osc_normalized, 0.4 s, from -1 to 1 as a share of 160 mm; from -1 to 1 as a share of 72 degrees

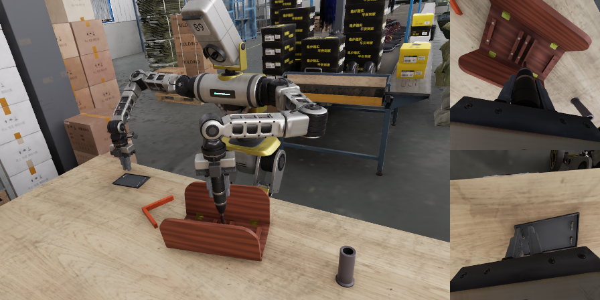R 295 -467 803, 0 0 -100, -17 99 0, 14. L 483 207 965, 0 0 -100, -52 86 0, 38. Base. Camera 1087 664 1462, -74 -52 -43, -53 84 -10

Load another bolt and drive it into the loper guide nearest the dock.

[0.000, 0.000, 0.000, 0.000, 0.000, 0.000, 0.75, 0.001, 0.000, 0.038, 0.000, 0.000, 0.000, 1.00, 0.000, 0.000, 0.000]
